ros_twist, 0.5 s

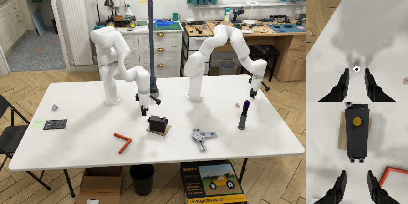R 405 -75 910, 0 0 -100, 95 -31 0, 47. L 117 783 806, 0 0 -100, 67 -75 0, 35. Camera 1769 -90 1938, -82 4 -58, 6 100 -2

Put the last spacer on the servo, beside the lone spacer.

right_twist: {linear: {x: 0.000, y: 0.000, z: 0.000}, angular: {x: 0.00, y: 0.00, z: 0.00}}
right_gripper: {position: 0.047}
left_twist: {linear: {x: 0.000, y: 0.001, z: -0.014}, angular: {x: 0.00, y: 0.00, z: 0.00}}
left_gripper: {position: 0.035}
